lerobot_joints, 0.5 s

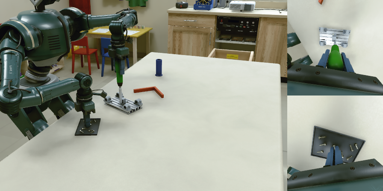R joints 43 49 -65 120 -122 93 11, 356 -193 15, 0 0 -100, 78 -62 0, 3. L joints 96 23 -90 103 95 -91 -39, 413 39 199, 0 0 -100, 87 -50 0, 36. Torso joints 357. Base. Camera 1052 -1245 682, -34 85 -39, 93 37 -1
{"right_j1.pos": 42.5, "right_j2.pos": 49.2, "right_j3.pos": -64.7, "right_j4.pos": 119.5, "right_j5.pos": -121.7, "right_j6.pos": 92.7, "right_j7.pos": 11.0, "right_grip.pos": 3, "left_j1.pos": 95.9, "left_j2.pos": 22.8, "left_j3.pos": -90.3, "left_j4.pos": 103.1, "left_j5.pos": 95.4, "left_j6.pos": -90.7, "left_j7.pos": -39.4, "left_grip.pos": 33, "t1.pos": 357.1, "forward.pos": 0.0, "left.pos": 0.0, "turn_left.pos": 0.0}

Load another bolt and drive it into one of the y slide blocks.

{"right_j1.pos": 44.5, "right_j2.pos": 49.5, "right_j3.pos": -63.2, "right_j4.pos": 121.5, "right_j5.pos": -119.0, "right_j6.pos": 95.2, "right_j7.pos": 11.7, "right_grip.pos": 0, "left_j1.pos": 95.5, "left_j2.pos": 22.9, "left_j3.pos": -90.4, "left_j4.pos": 103.2, "left_j5.pos": 95.1, "left_j6.pos": -90.3, "left_j7.pos": -39.6, "left_grip.pos": 24, "t1.pos": 357.1, "forward.pos": 0.0, "left.pos": 0.0, "turn_left.pos": 0.0}
